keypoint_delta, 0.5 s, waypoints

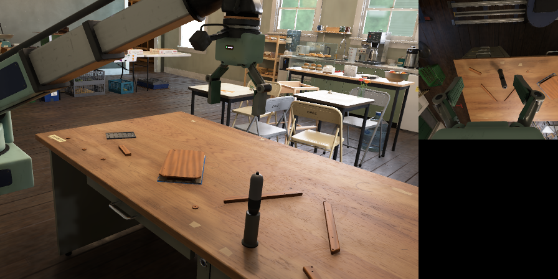R 55 141 627, 0 100 0, -70 0 71, 96. Base. Camera 578, 2 31 95, 100 -6 0

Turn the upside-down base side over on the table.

R500500500 B500388501
